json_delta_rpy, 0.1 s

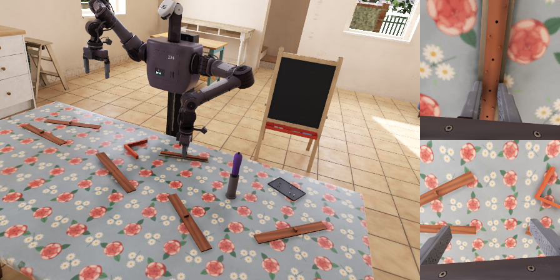R 446 -207 342, 0 0 -100, 0 100 0, 110. L 408 282 21, 0 0 -100, 96 29 0, 21. Base. Camera 1570 793 781, -84 -28 -46, -37 92 12

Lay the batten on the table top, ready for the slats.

{"left": {"position": {"x": 0.2, "y": -0.2, "z": 3.1}, "grip": 0.00}}
